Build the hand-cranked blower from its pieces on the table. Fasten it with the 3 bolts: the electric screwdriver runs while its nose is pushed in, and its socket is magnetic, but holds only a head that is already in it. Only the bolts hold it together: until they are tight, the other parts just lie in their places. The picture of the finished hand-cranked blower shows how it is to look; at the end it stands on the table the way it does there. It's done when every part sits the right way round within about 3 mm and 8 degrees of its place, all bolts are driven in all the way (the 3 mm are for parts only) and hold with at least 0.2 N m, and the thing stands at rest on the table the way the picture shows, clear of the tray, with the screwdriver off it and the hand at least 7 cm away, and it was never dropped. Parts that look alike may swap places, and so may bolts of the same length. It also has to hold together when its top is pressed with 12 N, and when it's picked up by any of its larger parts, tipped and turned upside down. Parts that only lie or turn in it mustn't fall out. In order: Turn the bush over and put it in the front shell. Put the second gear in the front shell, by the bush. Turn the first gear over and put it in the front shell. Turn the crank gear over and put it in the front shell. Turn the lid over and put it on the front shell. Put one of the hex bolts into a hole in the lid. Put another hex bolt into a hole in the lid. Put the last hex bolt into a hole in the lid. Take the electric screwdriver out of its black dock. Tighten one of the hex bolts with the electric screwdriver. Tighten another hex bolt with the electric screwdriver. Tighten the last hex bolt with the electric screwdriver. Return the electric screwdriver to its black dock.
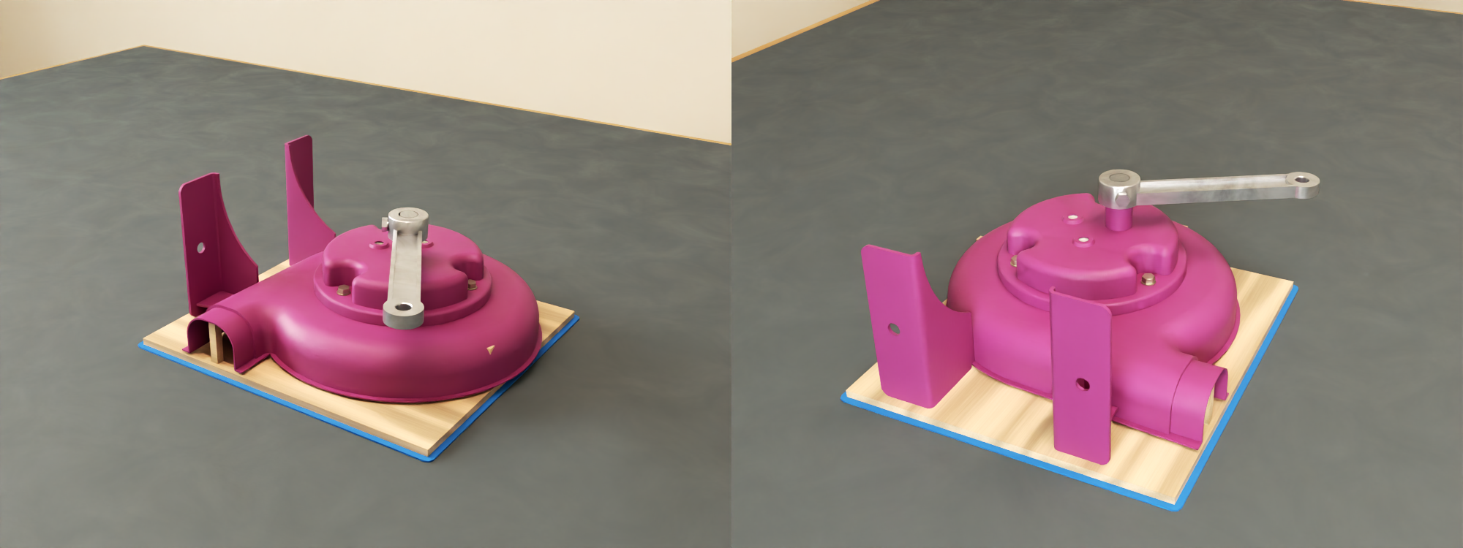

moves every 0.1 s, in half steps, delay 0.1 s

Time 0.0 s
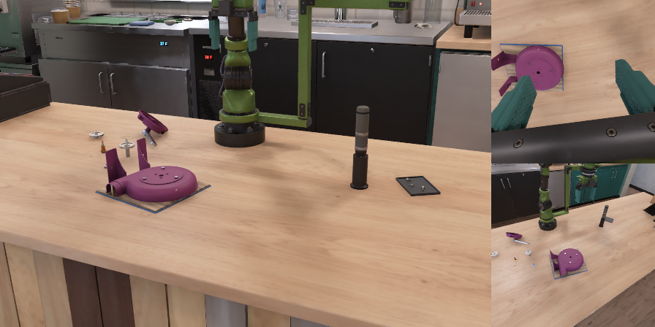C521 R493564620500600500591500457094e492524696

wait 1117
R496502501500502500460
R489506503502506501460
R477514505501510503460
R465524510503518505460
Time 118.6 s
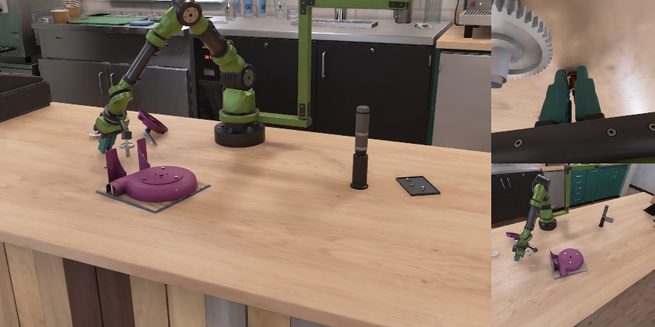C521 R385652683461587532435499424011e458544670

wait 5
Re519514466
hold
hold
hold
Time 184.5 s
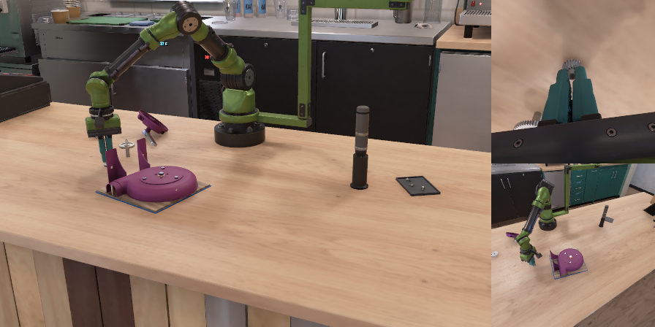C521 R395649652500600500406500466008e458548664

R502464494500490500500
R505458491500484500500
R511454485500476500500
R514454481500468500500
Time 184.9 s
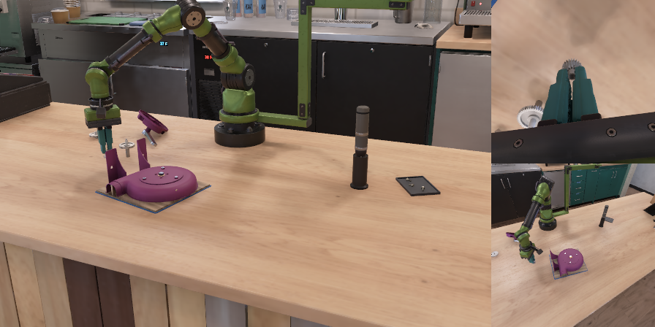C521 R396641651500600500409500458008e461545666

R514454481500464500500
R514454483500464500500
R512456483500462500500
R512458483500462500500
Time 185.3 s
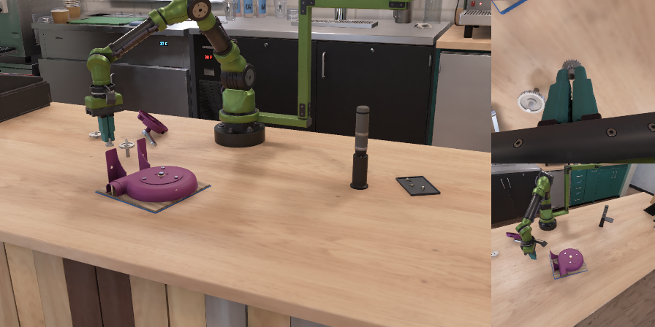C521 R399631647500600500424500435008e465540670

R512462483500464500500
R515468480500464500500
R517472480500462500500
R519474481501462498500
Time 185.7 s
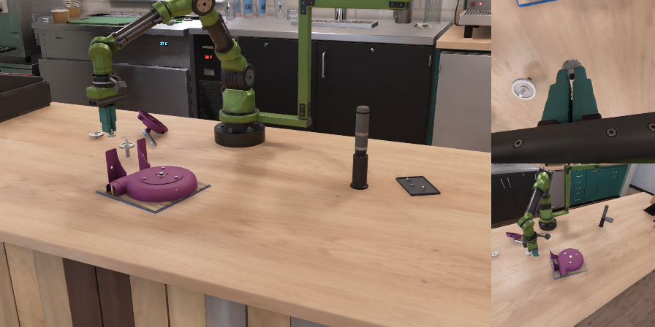C521 R402623643499600500445499417008e467537673

R516474482500464500500
R516476482500464500500
R517476480500462500500
R517478480500462500500
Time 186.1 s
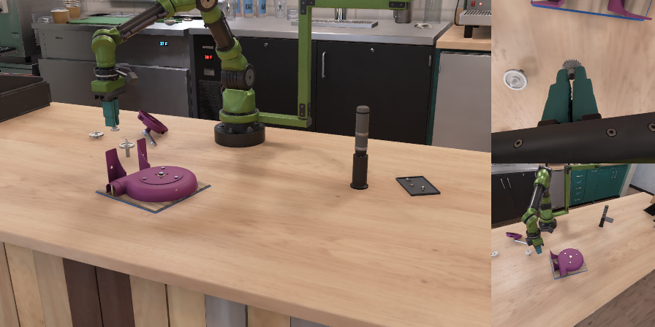C521 R405618639499600500470499405008e469535675

R516482482500464500500
R516482484500464500500
R516484484500462500500
R516486484500462500500
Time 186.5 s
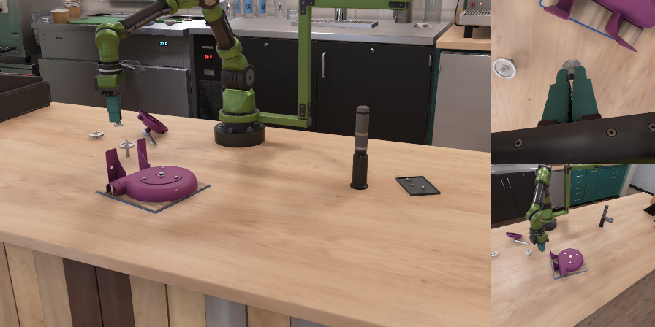C521 R409614635499600500497499400008e471534677

R516490484500464500500
R516490482500464500500
R516490482500462500500
R516490482500462500500
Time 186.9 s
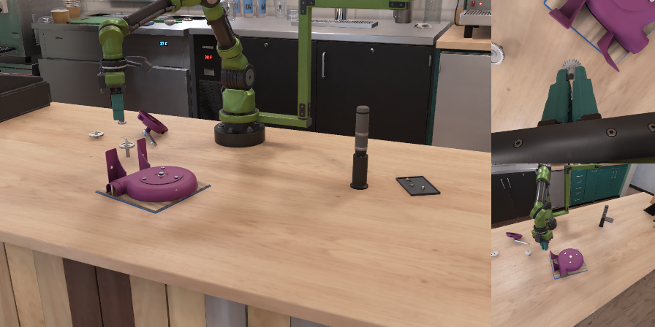C521 R412611631499600499525500403008e472533678

R516492482500464500500
R516494482500464500500
R517498485500462500500
R517500485500462500500
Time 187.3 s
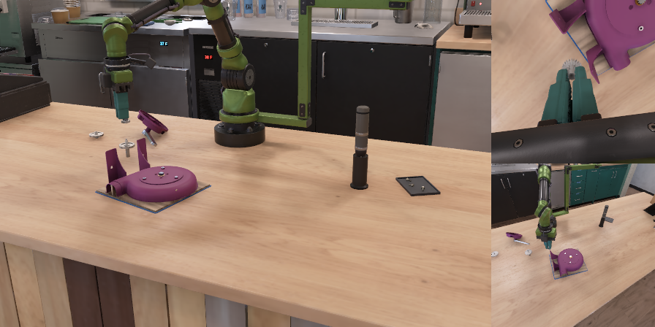C521 R416610628499600499551500414008e472532678

R517502485500464500500
R516504482500464500500
R516504482500462500500
R516504482500462500500
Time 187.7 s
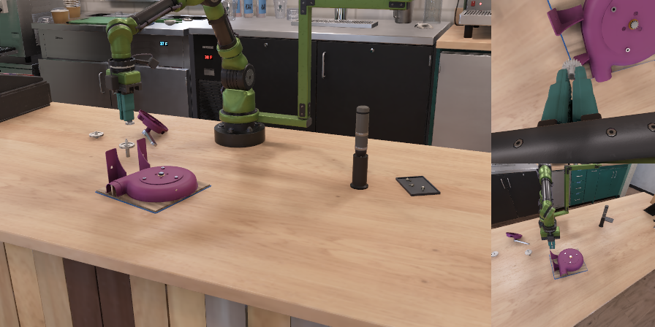C521 R420610624499600499573500431008e473532678

R514506481500464500500
R514508481500464500500
R516510482500462500500
R520512483500462500500
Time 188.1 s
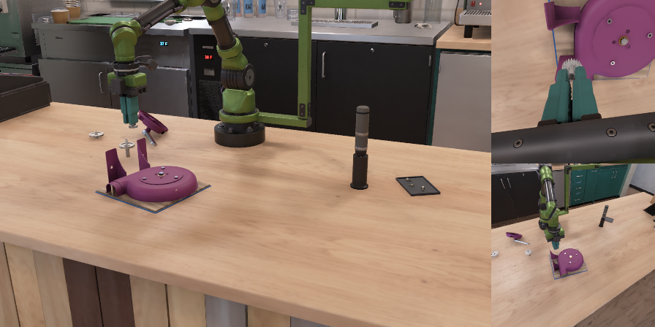C521 R423611620499600499589500454008e472533677

R519514487500464500500
R519514487500464500500
R519516487500464500500
R519516487500462500500
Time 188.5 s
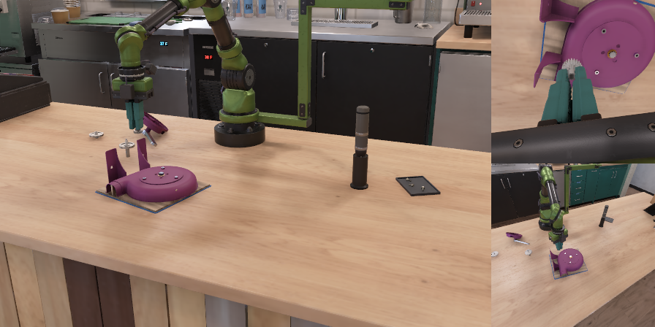C521 R427615617500600499598500480008e472533677

R519518487500462500500
R519522487500464500500
R519528487500464500500
R517532485500462500500
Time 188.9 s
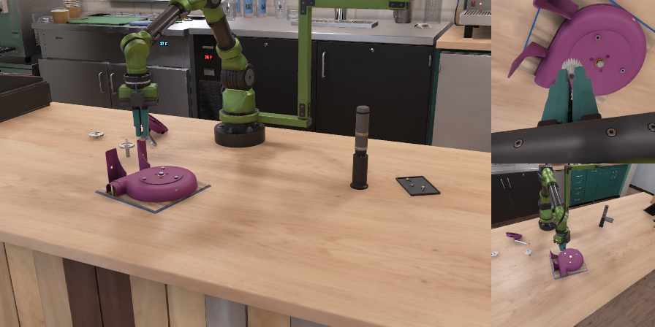C521 R431619614500600499600500508008e472534675

R518534483500462500500
R517536485500464500500
R517538485499464502500
R519536485499464502500
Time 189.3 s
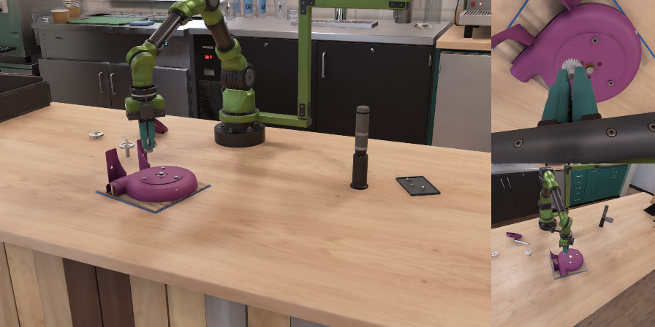C521 R435627611500600499594500535008e471536673

R519534485500466500500
R514528488500472500500
R511522493500480500500
R508514494500486500500
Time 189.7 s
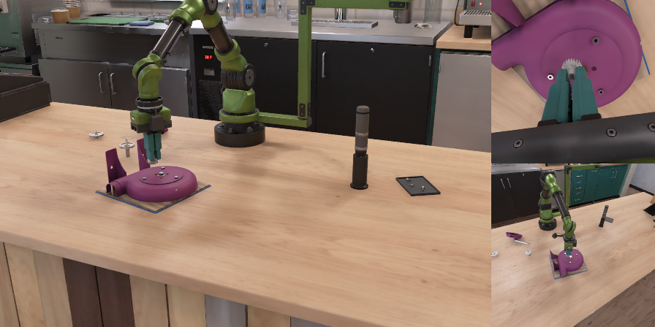C521 R438633608499600499583501556008e469538670

R503508497
hold
hold
hold
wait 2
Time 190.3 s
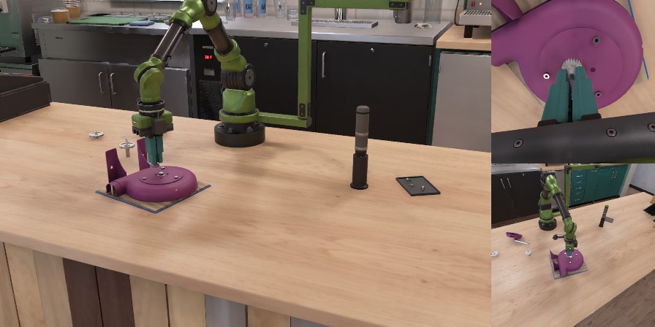C521 R439635608500600499581501559008e469539669

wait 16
R500510500500498500500
R500520500500496500500
R500520500500496500500
R500512500
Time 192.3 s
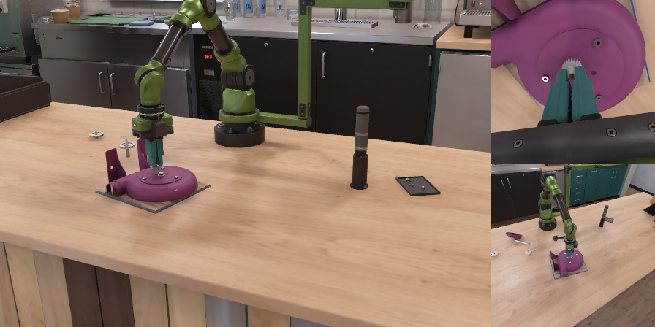C521 R439637608500600499580501561008e468540668

R500508500
R500508500
R500506500
hold
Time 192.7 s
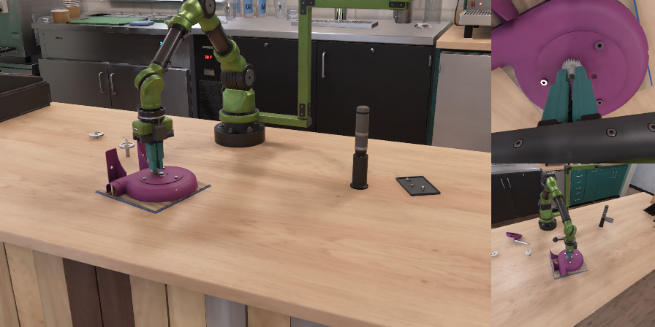C521 R439639608500600499579501561008e468540667

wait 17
R501500498
R503500497
R503502497
hold
hold
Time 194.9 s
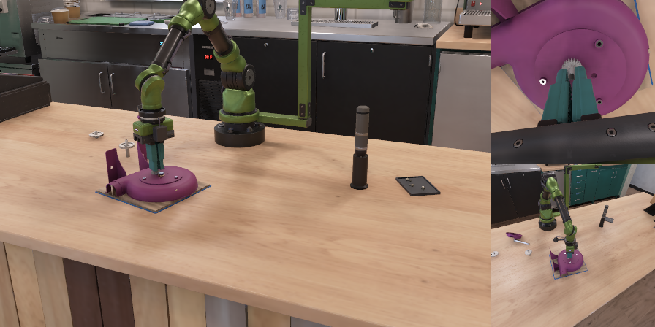C521 R439640607499600499579501561008e468541667

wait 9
R500502500500500500507
hold
hold
hold
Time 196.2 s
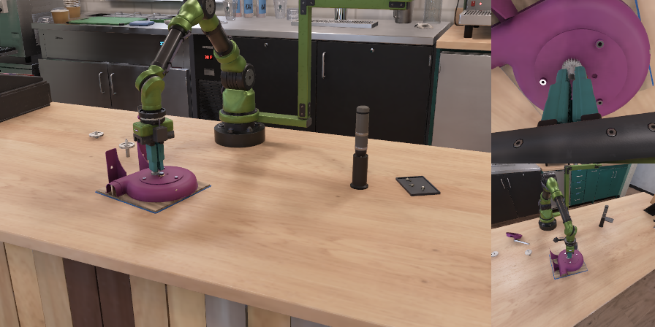C521 R439640607499600499579501561008e468541667

hold
hold
R500498500
R500494500
R500490500
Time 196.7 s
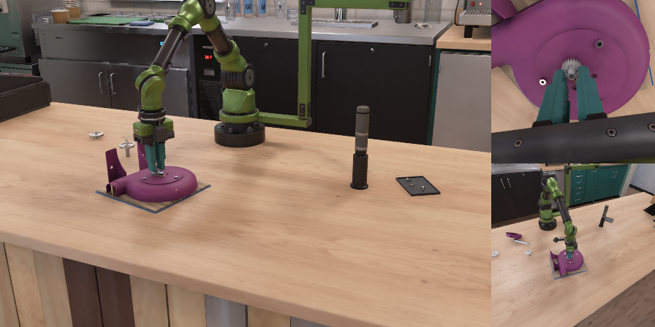C521 R439640607499600499579501561015e468541667

R500484500
R500480500
R500476500
R500474500
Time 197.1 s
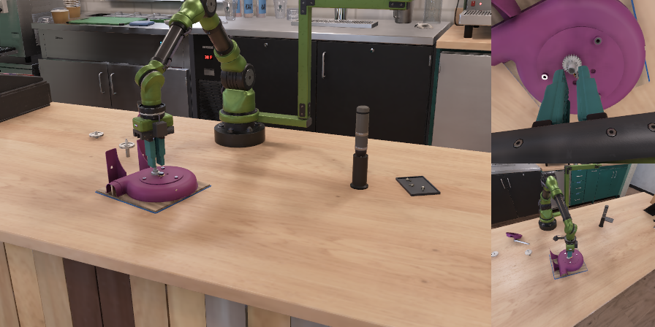C521 R439636607499600499579501561015e469540668

R500474500
R500480500
hold
hold
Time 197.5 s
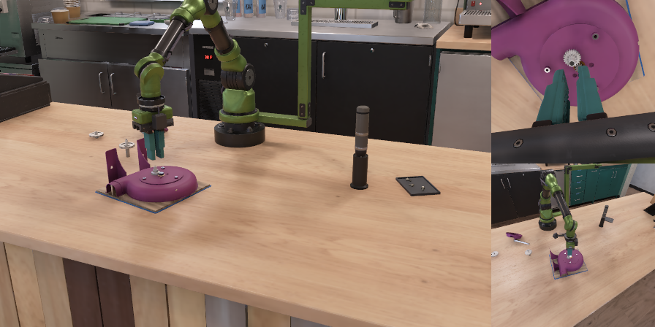C521 R439631607499600499579501561015e470538670

R500500500
hold
Re490500505
hold
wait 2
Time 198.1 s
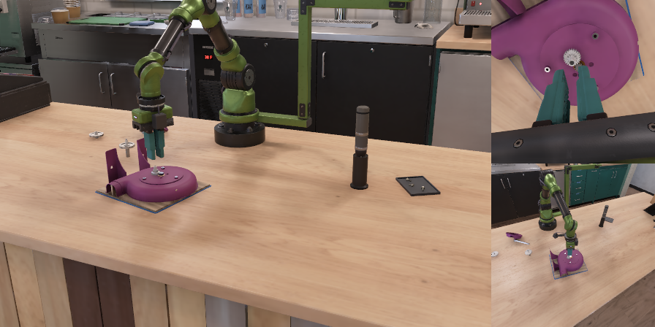C521 R439631607499600499579501561015e468538671

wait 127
R499500502500500500540
R494492506502500501540
R485484514504502499540
R473470527508506501540
R462458540512508502532
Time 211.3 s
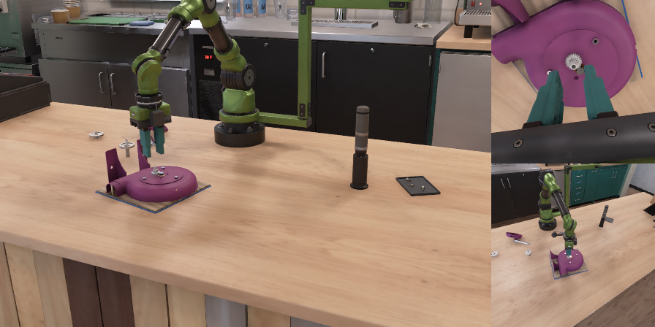C521 R437629609500600501580499560035e468538671

R453446548516508503500
R447440555520510502500
R438442562522512503500
R433452571524512503500
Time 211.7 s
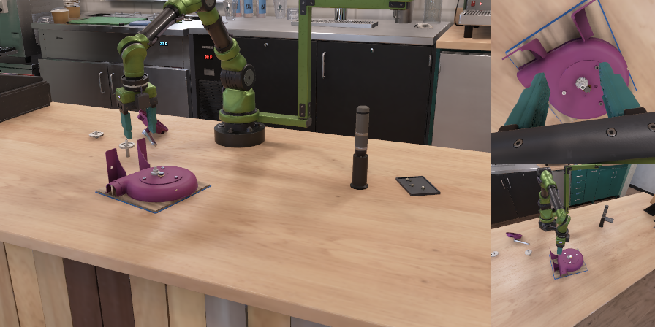C521 R427617620498599514584494554059e468536674

R431462579523512505500
R432468583523512505500
R431478585525514506500
R436488585525514506500
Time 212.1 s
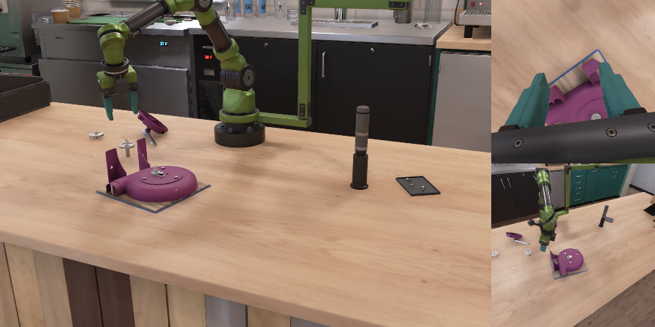C521 R412609637497595531589489544059e465536676

R435494586525512508500
R436496589525512508500
R438504591524512510500
R440512590524510510500
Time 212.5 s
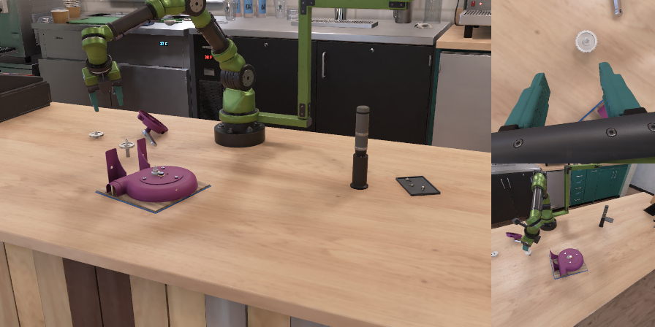C521 R398608656496588548593486533059e460539676

R443522587524510510500
R448530586524510510500
R451538587524510510500
R456540587522510511500
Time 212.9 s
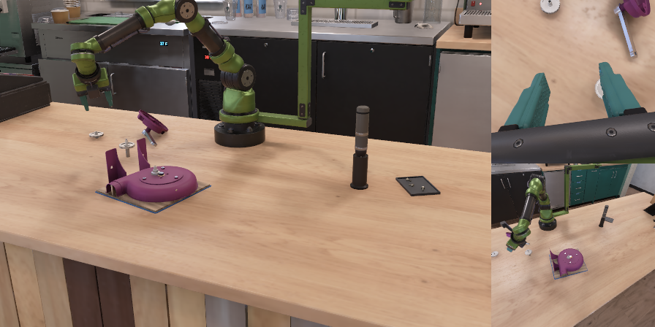C521 R386613675495577563597488523059e454542675

R460542586522508511500
R465546583520506510500
R470556581520506510500
R473566578518506510500
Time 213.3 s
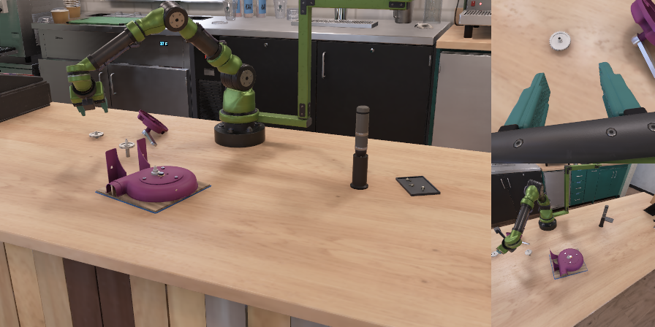C521 R378623694493566575598492516059e448548674

R475572574518506510500
R474574569516506509500
R476568562514504509500
R479556552513502506500
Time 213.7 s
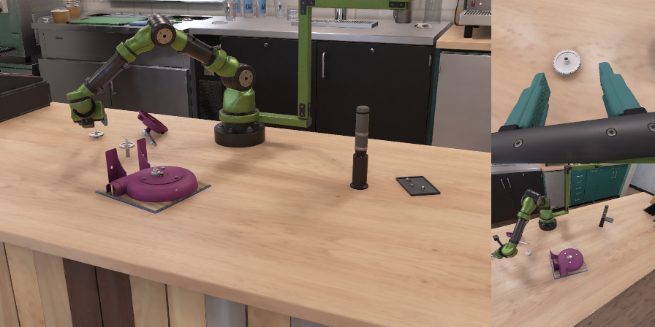C521 R373638709493555583599497510059e439558673

R485538535509502505500
R491524522505502504500
hold
hold
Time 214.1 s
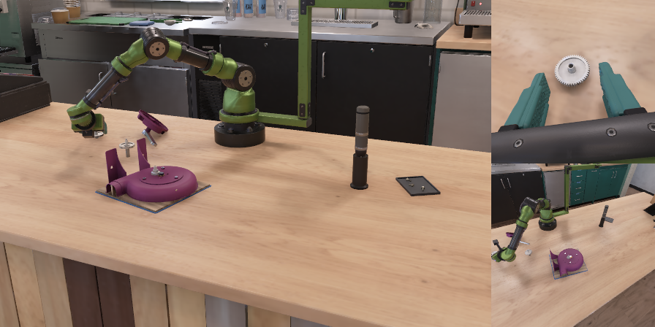C521 R370646716493550586600500508059e433567672

hold
hold
R500500500
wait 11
R499502502
R498508512
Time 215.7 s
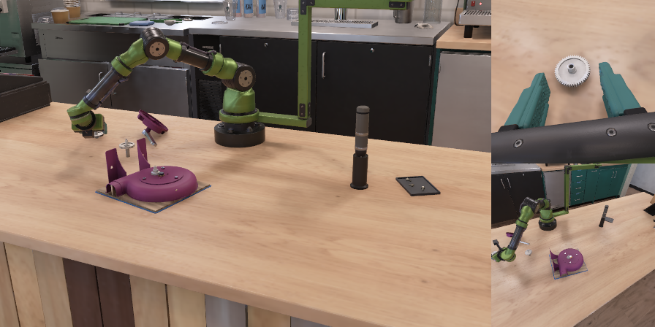C521 R370646716493550586600500508059e433567672

R496512520
R497514524
R497514524
R498512520
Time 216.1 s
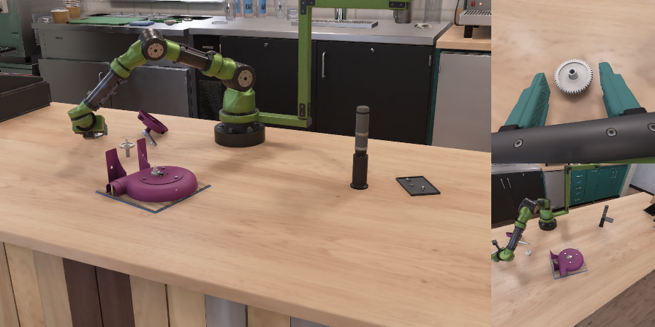C521 R369648721493550586600500508059e432568674

R497510516
R498508512
R498506512500500500497
hold
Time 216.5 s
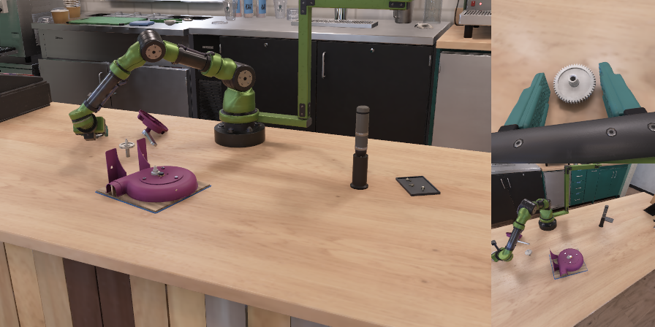C521 R369650724493550586600500508059e431569675

hold
hold
R500500500500500500497
hold
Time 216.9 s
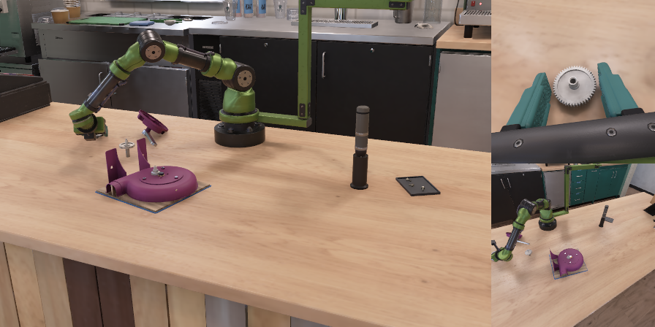C521 R369651725493550586600500508053e430569675

R500500500500500500497
hold
R500500500500500500497
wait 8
Re509510478
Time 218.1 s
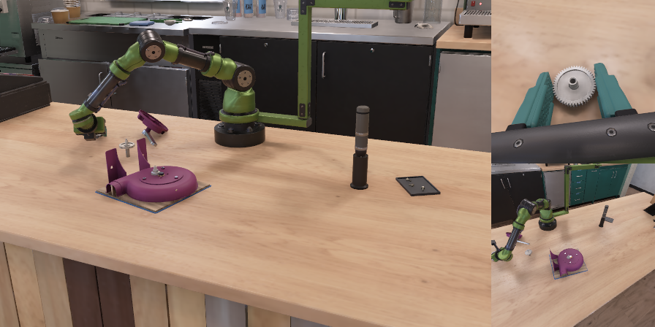C521 R369651725493550586600500508049e430569675

hold
hold
hold
hold
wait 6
